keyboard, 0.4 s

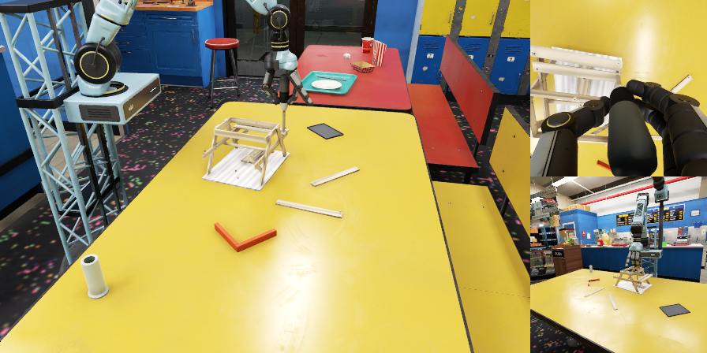R 58 487 1430, 5 100 -2, 96 -6 -28, 24, tips 0 -20 175, 30 19 177, 0 27 178, -30 107 171. Base. Camera 729, 0 49 87, 100 1 0

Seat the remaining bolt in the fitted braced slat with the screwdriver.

> a4 w4 e28 x14
